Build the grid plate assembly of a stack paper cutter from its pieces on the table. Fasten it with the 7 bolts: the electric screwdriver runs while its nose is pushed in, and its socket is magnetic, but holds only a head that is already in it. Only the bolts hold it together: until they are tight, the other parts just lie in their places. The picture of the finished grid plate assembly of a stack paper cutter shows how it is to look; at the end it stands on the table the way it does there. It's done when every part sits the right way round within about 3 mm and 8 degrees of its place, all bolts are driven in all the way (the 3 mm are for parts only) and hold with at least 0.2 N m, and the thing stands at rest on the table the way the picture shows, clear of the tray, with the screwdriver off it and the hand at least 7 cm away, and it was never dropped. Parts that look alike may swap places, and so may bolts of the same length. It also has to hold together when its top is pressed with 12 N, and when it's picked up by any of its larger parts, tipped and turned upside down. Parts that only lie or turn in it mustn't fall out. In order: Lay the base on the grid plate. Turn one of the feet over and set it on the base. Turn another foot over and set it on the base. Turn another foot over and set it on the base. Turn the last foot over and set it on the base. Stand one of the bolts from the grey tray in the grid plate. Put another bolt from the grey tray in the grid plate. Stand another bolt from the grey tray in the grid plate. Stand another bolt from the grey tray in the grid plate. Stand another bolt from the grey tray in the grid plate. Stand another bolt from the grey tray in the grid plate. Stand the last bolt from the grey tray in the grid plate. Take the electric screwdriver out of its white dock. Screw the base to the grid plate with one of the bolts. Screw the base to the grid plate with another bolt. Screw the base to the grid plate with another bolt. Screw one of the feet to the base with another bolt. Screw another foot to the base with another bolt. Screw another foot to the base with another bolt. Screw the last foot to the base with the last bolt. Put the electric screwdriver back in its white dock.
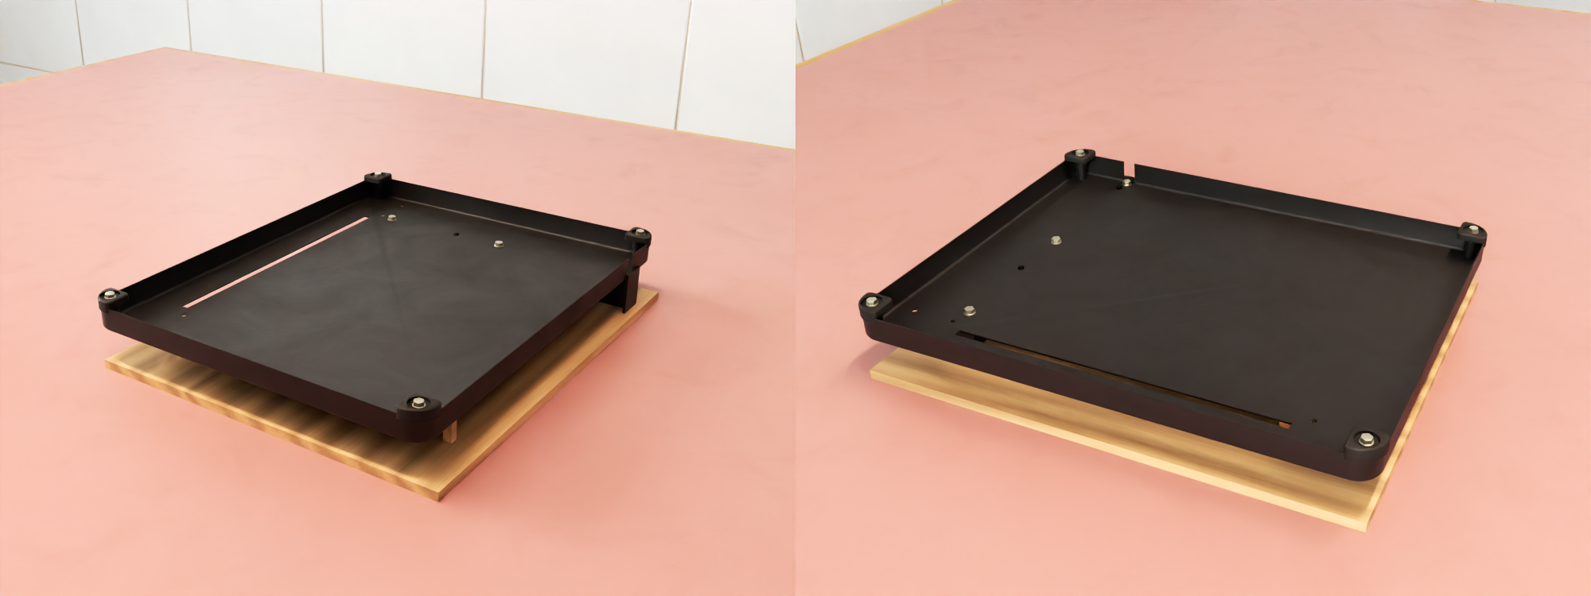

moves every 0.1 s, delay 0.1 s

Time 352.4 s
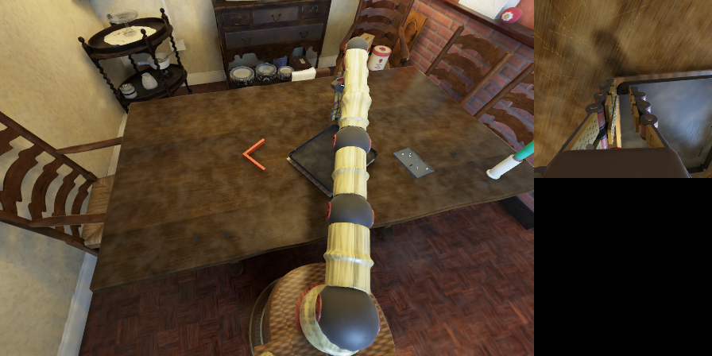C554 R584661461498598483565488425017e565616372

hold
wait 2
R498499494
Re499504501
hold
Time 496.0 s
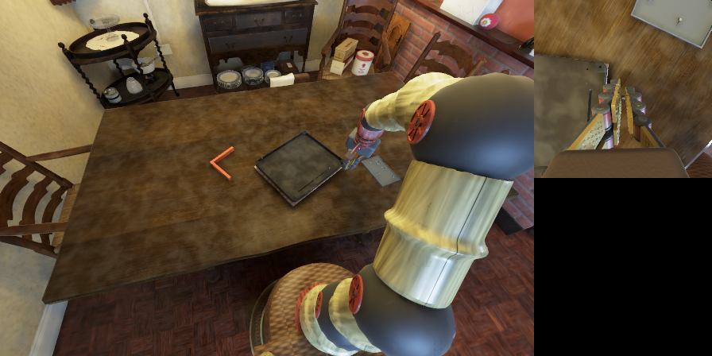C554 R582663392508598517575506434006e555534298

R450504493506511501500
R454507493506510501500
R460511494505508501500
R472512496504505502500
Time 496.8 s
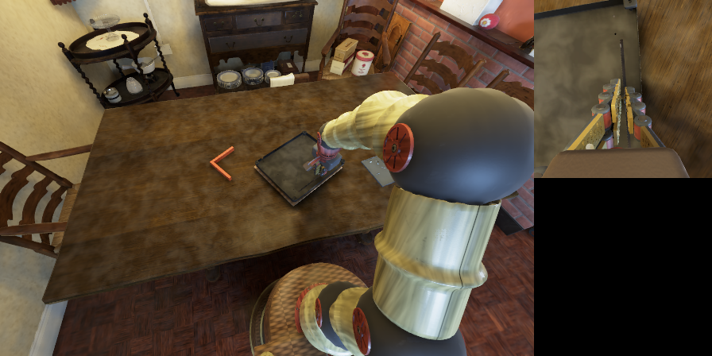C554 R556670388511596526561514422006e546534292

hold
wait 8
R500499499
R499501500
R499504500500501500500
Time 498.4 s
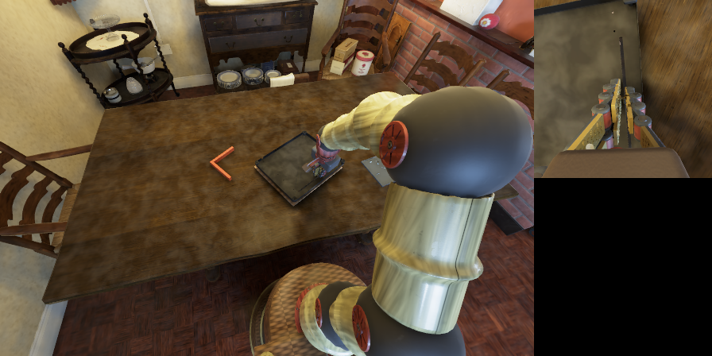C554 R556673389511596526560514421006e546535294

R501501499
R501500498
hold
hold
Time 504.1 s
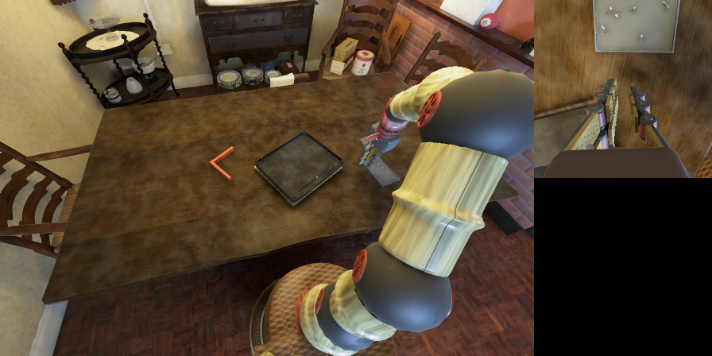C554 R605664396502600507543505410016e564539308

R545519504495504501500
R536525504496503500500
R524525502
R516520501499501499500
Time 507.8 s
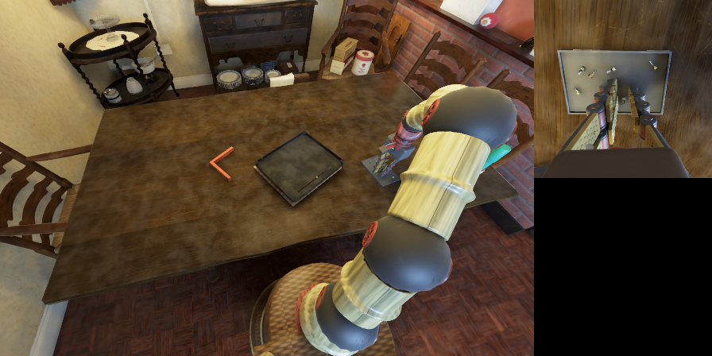C554 R625683399500600499544499410016e580554324

hold
hold
R500499498500500500497
hold
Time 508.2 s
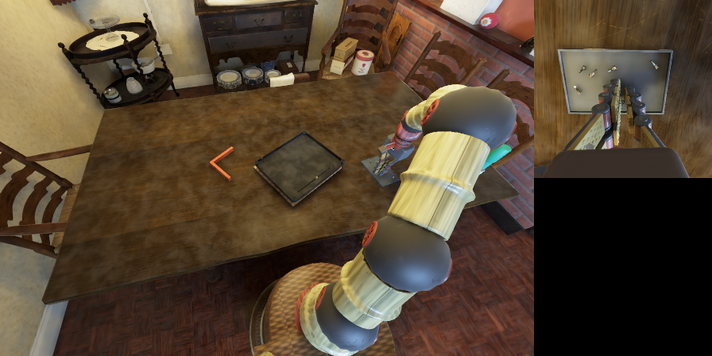C554 R625683399500600499544499410006e580554324

hold
hold
hold
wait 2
R499497499
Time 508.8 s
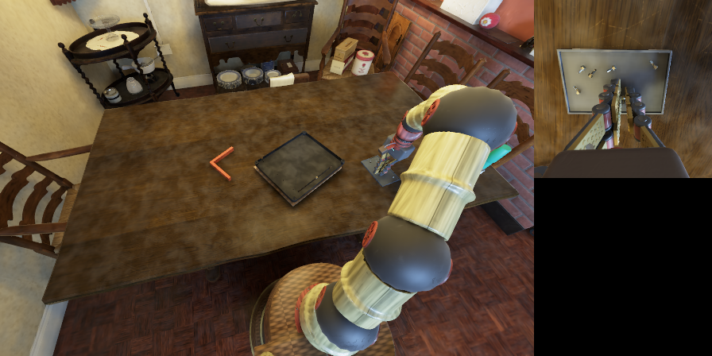C554 R625683399500600499544499410006e580554324

R499493498
R497486498
R492475498502500499500
R484467497502499499500
R473462494503498499500
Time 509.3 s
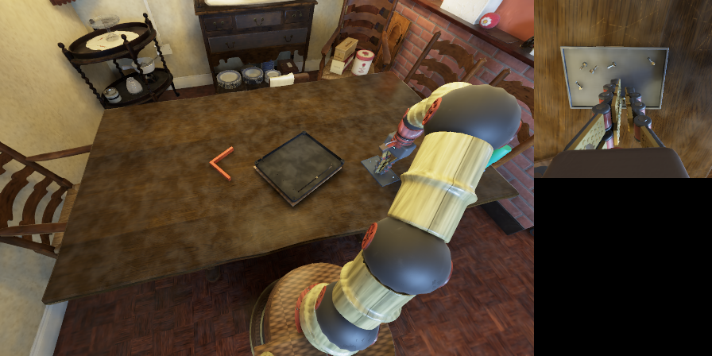C554 R623678398500600500544500410006e578551322

R465465492504497499500
R458473491505496499500
R453483491505495499500
R450491490505495498500
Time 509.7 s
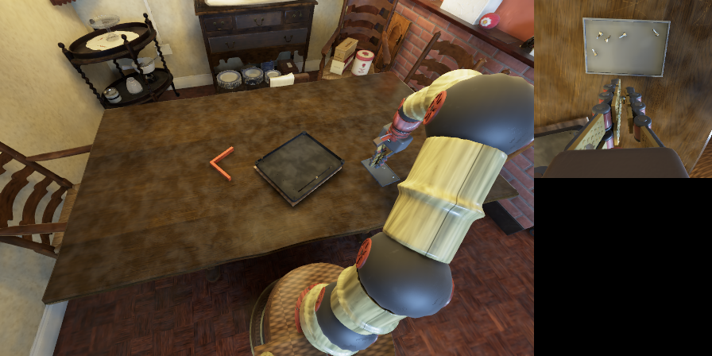C554 R611665396502600506547504412006e568541311

R448495489505495498500
R446498489506494498500
R447499489506494498500
R448500490506494498500
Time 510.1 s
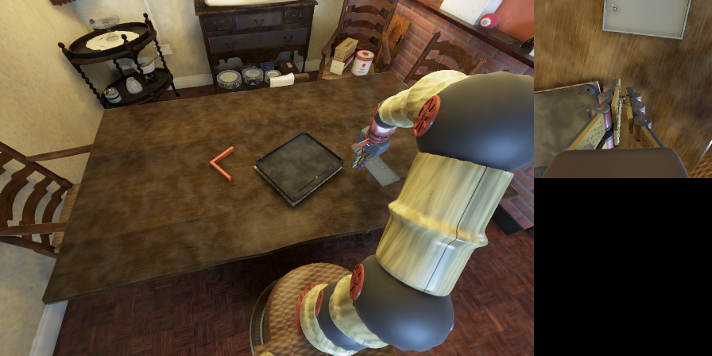C554 R590663392505599514554509416006e558535300

R449500491505493498500
R448502492505492498500
R450504492505493498500
R454509490505493498500
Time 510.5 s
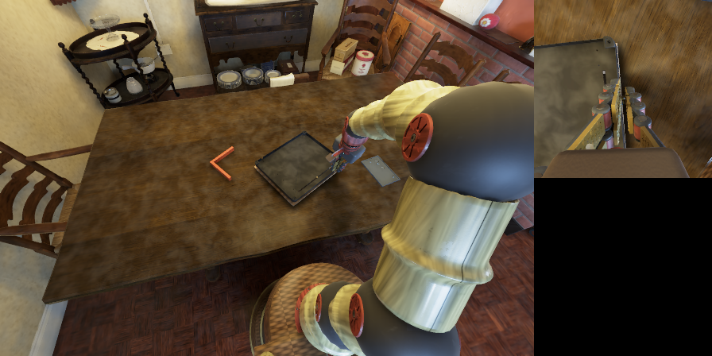C554 R569664389507597522562513423006e550533291

R462511491504494498500
R475511494503496499500
R486509497
R495505498500499501500
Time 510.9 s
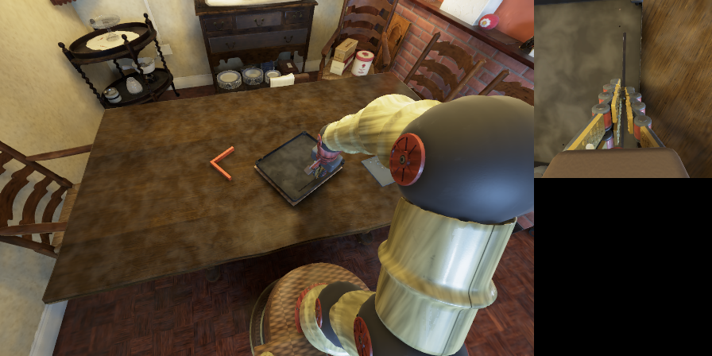C554 R554668386509596528568514428006e546533288

hold
hold
hold
hold
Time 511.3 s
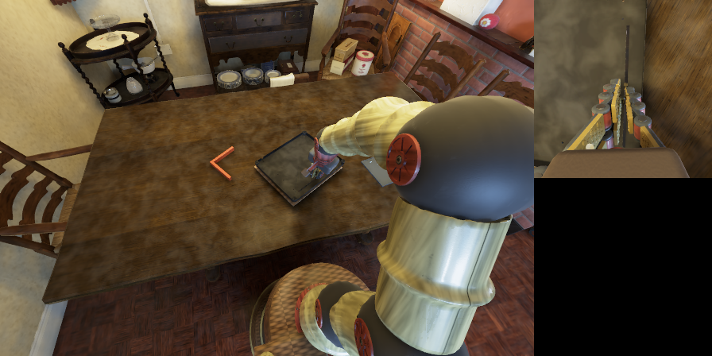C554 R552670385508596528569515429006e545533288

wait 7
R501500500500501500500
R502503500500504500500
R502506500499506500500
R501507501499506500500
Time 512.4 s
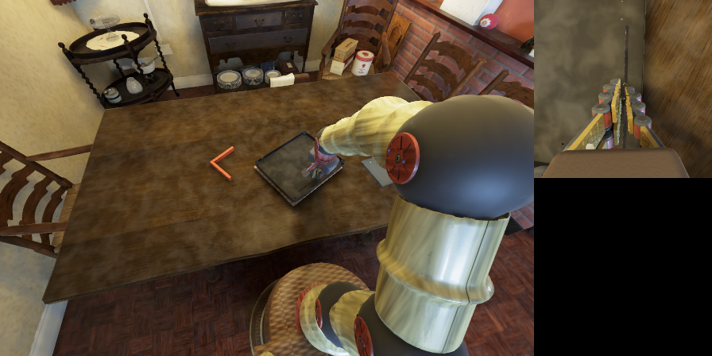C554 R552671385509596528567515428006e545534289

R500506501499504500500
R500504500500502500500
R501502499
R501501499
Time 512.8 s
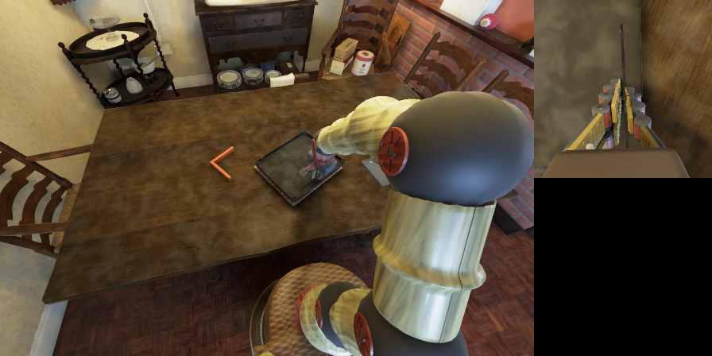C554 R553674386511596526563514423006e545535292

hold
R501500500
hold
hold
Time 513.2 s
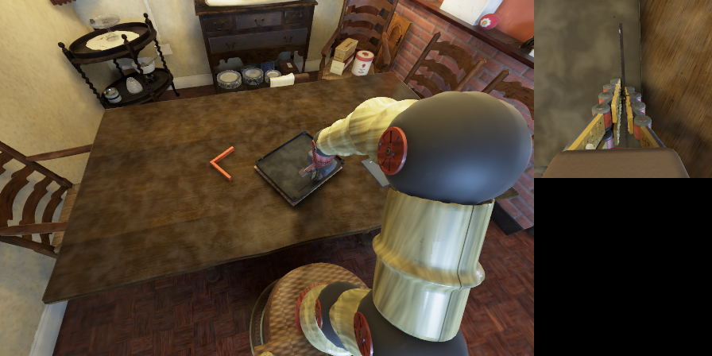C554 R553674386511596526563514423006e545535293

hold
hold
hold
hold
hold
hold
hold
R501498499
hold
hold
R501499499
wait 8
R500498499500500500506
hold
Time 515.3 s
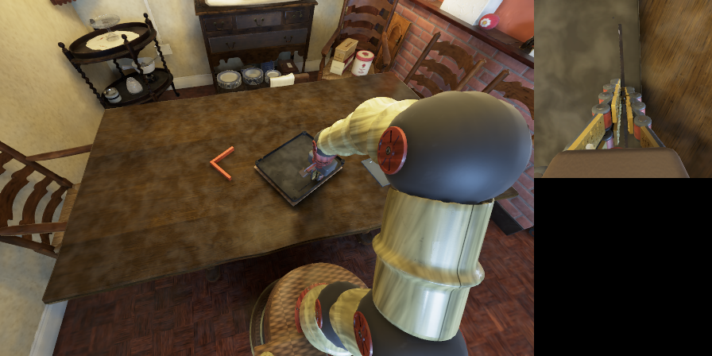C554 R553674386511596526563514423006e545535293

hold
hold
hold
hold
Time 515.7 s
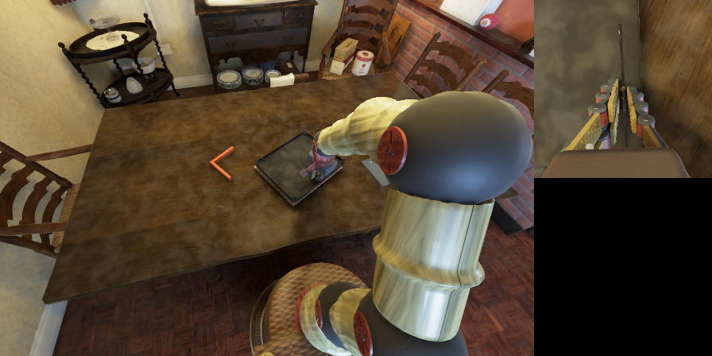C554 R553674386511596526563514423012e545535292

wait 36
R501495499
R502490499500498499500
R505483501499494498500
R509477504498487497500
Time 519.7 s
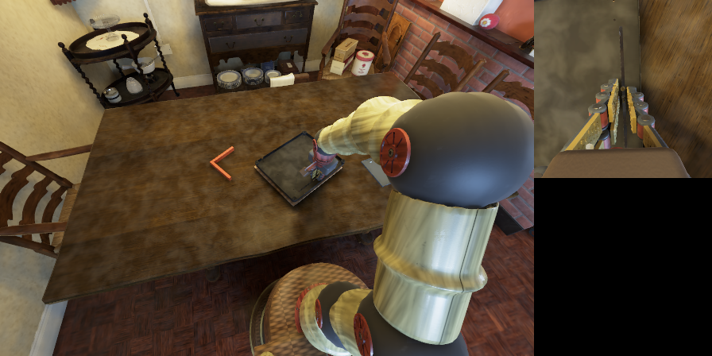C554 R553672386511596526564513425012e545535291

R515477507496479496500
R521482508494473494500
R524488509494469493500
R524493510494467493500
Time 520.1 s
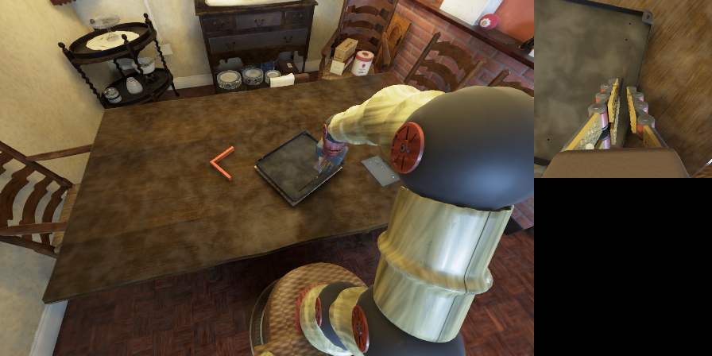C554 R560664389510597523585504447012e547532290

R525496509494466493500
R525498509494466493500
R524499507495466494500
R523499507495466494500
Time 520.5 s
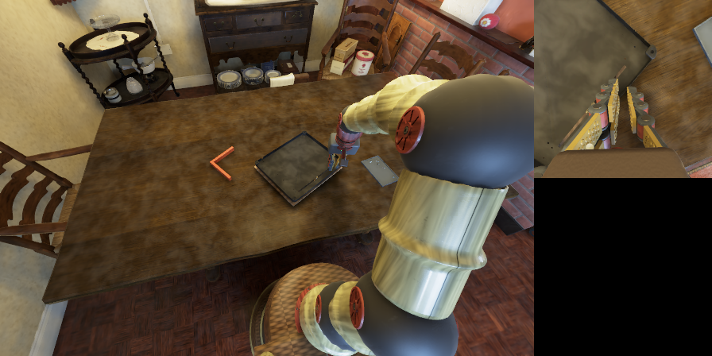C554 R570663393508598519599493493012e550533295

R524499507495466494500
R524497509495466494500
R524498509495466495500
R525498510495466496500
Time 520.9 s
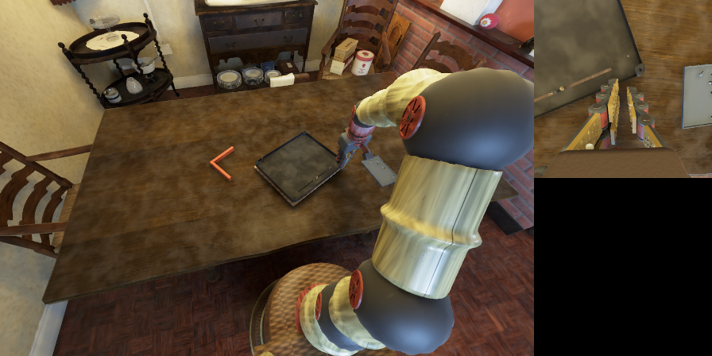C554 R579663397507599516591487540012e554535301

R524499510496466496500
R524498510496466496500
R523498508496466496500
R523498507496465496500
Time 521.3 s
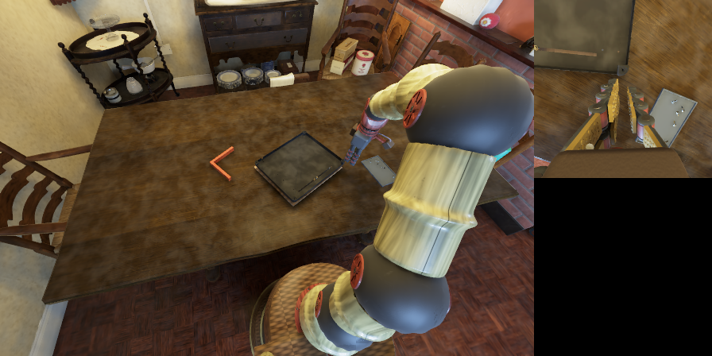C554 R589663401505599512561488578012e559537308

R523499507496465497500
R523498508497466498500
R522499509497466498500
R522500509497465498500
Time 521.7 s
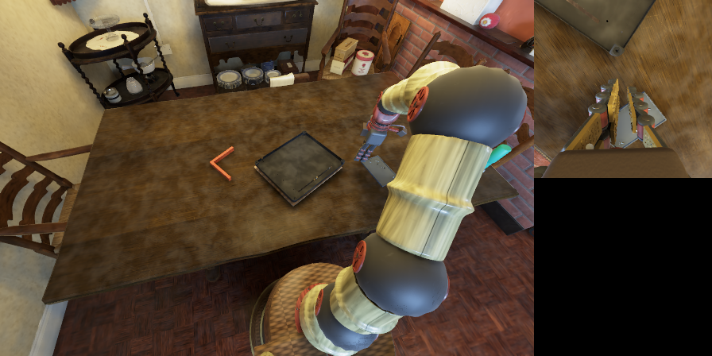C554 R598664405503600508517491598012e564541313

R521502509497465498500
R522504508497465498500
R522507508497466499500
R522510509497466499500
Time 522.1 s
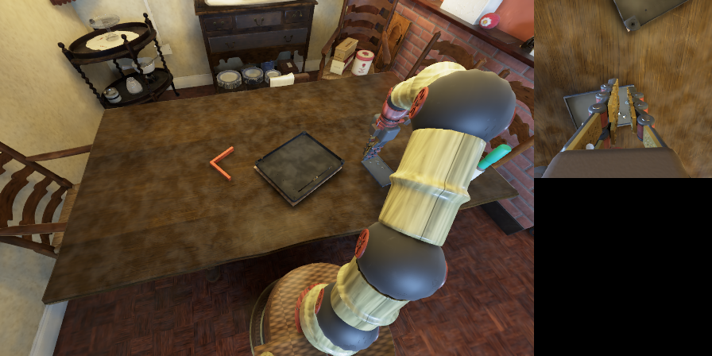C554 R607665409502600504467497594012e569545320

R521515509498467500500
R518520507498470500500
R513521504499477500500
R509518502499485500500
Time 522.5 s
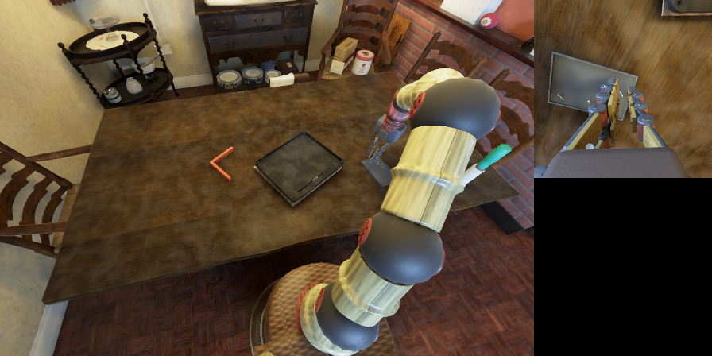C554 R615673412500600500430500571012e575552327

R504511501500492500500
hold
hold
hold
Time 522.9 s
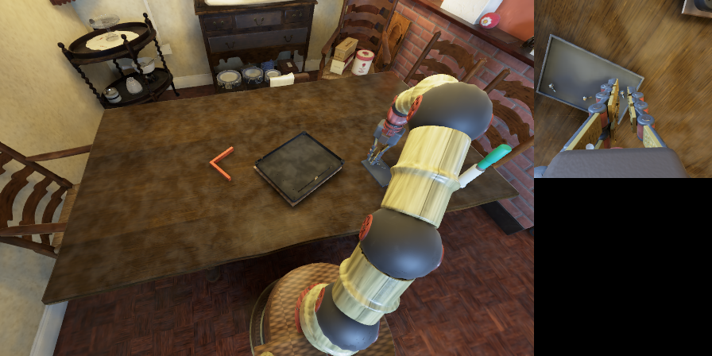C554 R617678412500600500423500564012e577556331

R500498499
hold
hold
hold
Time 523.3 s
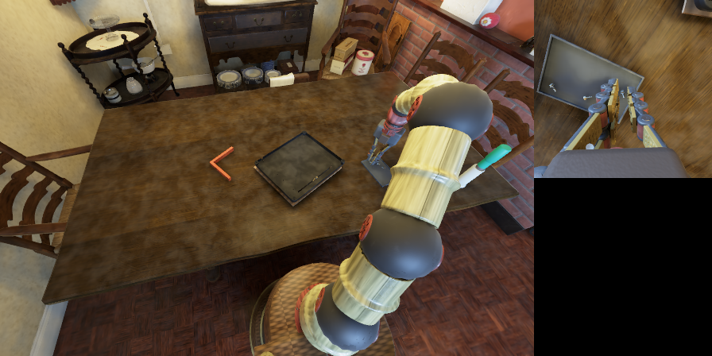C554 R617677412500600500423500564012e578556331

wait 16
R499501498
R499505497
R499509497
R499509497
R499508498
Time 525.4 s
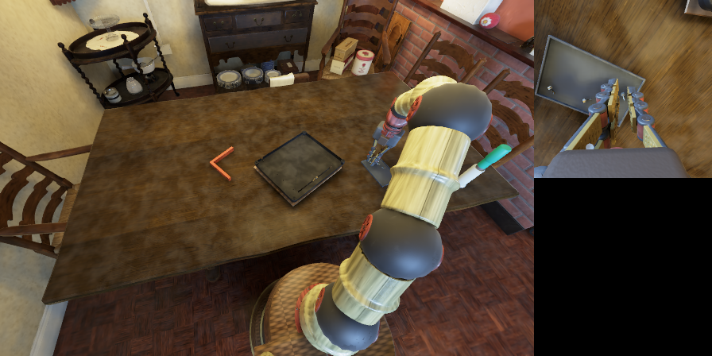C554 R617680412500600500423500564012e578557331

R500506499
R500504499
hold
hold
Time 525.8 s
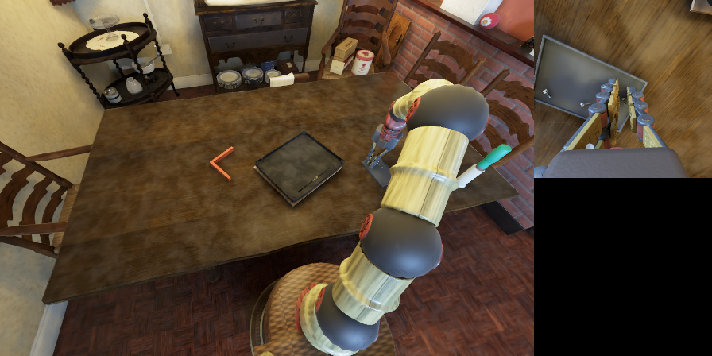C554 R617683412500600500423500564012e578558332

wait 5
R500501499500500500494
R500500499
hold
hold
R499499499
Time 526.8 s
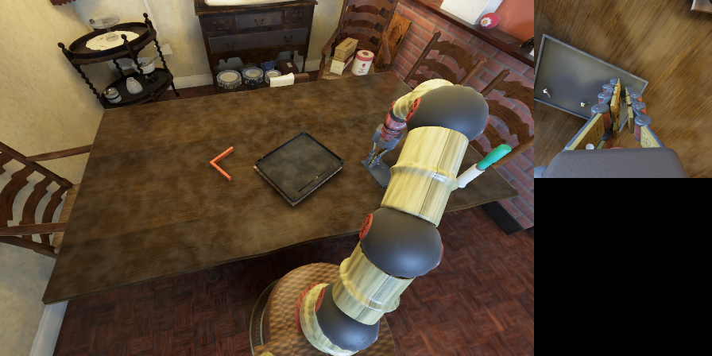C554 R617683412500600500423500564007e578558332

R499499499
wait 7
R499497499
R499492500
R497482499
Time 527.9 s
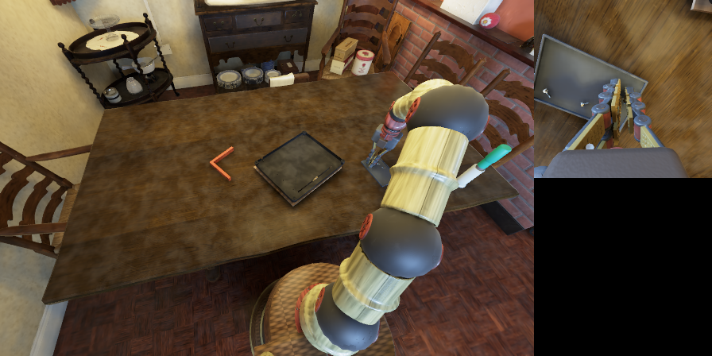C554 R617683412500600500423500564006e578558332

R492470498499502500500
R483464494498504501500
R473464489497505501500
R463470484496507502500
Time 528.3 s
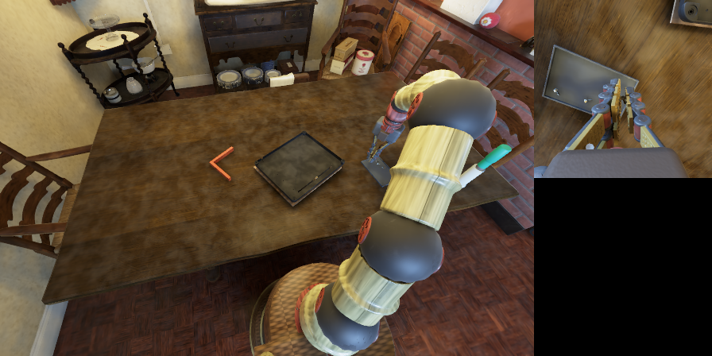C554 R612672411499600499426500567006e575553329

R456478483494508503500
R452487482493509503500
R448494481493509503500
R445496480493509503500
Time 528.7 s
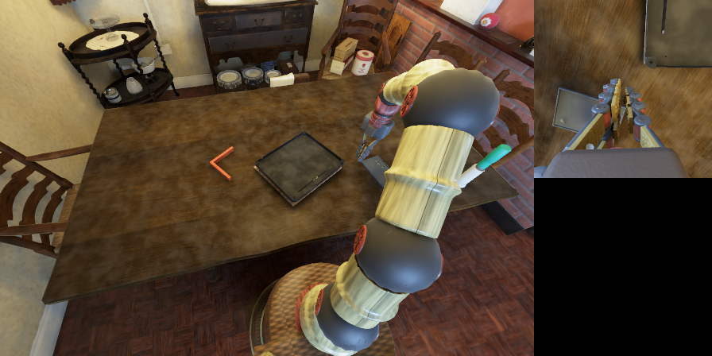C554 R595664404496600491433504575006e568547323

R446496481494509503500
R447498482494508502500
R448501481493508502500
R450505481493507503500
